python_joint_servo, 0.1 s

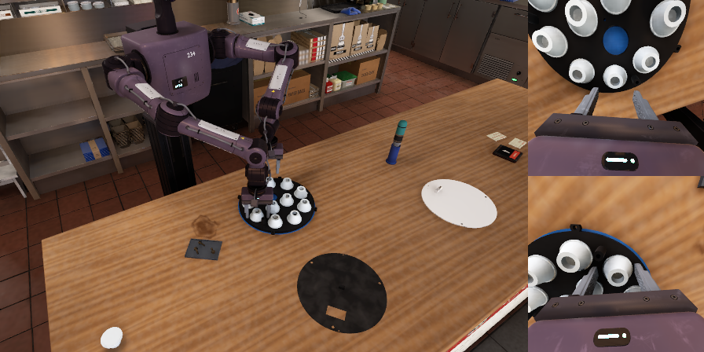R joints 79 2 -108 41 -69 7 -3, 595 -64 26, 0 1 -100, -71 -70 0, 67. L joints 89 27 -109 91 -71 -2 -71, 485 107 78, 1 0 -100, -71 -71 0, 63. Torso joints 728. Base. Camera 1216 -662 928, -54 55 -64, 71 70 0
right.servo_j([1.387, 0.038, -1.882, 0.720, -1.213, 0.119, -0.050])
right.gripper.move(0.067)
left.servo_j([1.556, 0.467, -1.895, 1.591, -1.233, -0.029, -1.232])
left.gripper.move(0.063)
torso.move(0.728)
base.move(0.000, 0.000, 0.000)

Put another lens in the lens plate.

right.servo_j([1.389, 0.046, -1.877, 0.732, -1.215, 0.117, -0.046])
right.gripper.move(0.065)
